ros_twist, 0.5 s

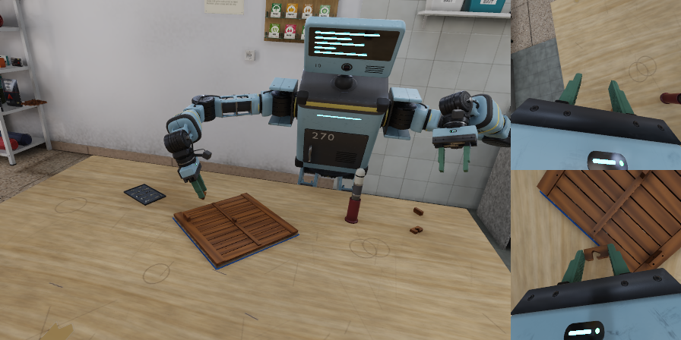R 491 -455 68, -9 38 -92, 97 23 1, 43. L 492 338 282, 65 -1 -76, -38 -87 -32, 50. Base. Camera 1491 -34 646, -89 -20 -41, -24 97 4

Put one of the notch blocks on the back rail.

right_twist: {linear: {x: 0.107, y: 0.084, z: -0.008}, angular: {x: -0.59, y: -0.20, z: 0.32}}
right_gripper: {position: 0.033}
left_twist: {linear: {x: 0.000, y: 0.000, z: 0.000}, angular: {x: 0.00, y: 0.00, z: 0.00}}
left_gripper: {position: 0.050}
cmd_vel: {linear: {x: 0.000, y: 0.000}, angular: {z: 0.000}}
